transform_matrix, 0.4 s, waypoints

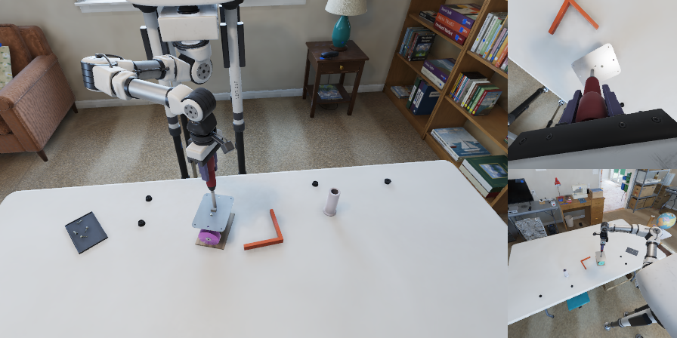R 702 50 257, 0 0 -100, 87 -50 0, 37. Base. Camera 1331 127 851, -72 6 -69, 9 100 -1
matrix: 0.498 0.867 0.002 0.702 0.867 -0.498 -0.001 0.050 0.000 0.002 -1.000 0.257; gripper: 0.037
base: 0.000 0.000 0.000

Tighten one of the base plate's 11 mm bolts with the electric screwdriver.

matrix: 0.498 0.867 0.001 0.702 0.867 -0.498 0.001 0.050 0.001 0.000 -1.000 0.253; gripper: 0.000
